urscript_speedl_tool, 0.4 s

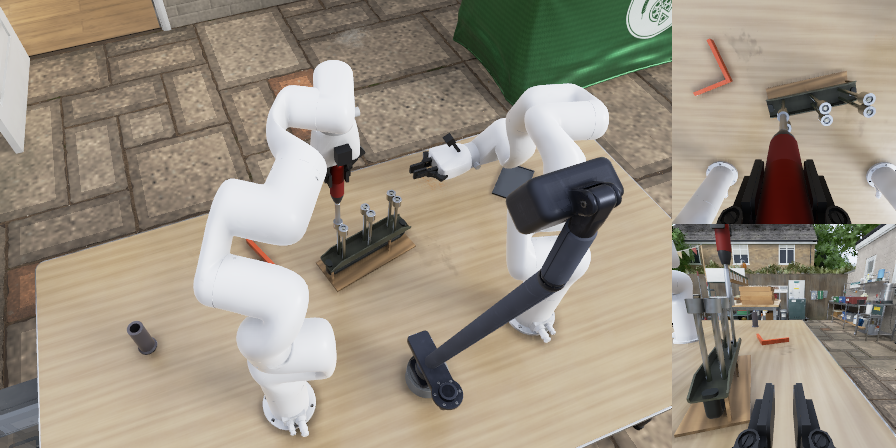R 218 1132 1056, -94 0 -34, -34 0 94, 16. L -18 875 810, 0 100 0, 93 0 36, 33. Camera 1256, -2 80 61, 100 2 0

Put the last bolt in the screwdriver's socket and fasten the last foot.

speedl(in_tool([0.000, 0.000, 0.000, 0.00, 0.00, 0.00]), a=5) # right
rq_move(209) # right
speedl(in_tool([0.000, 0.000, 0.000, 0.00, 0.00, 0.00]), a=5) # left
rq_move(255) # left
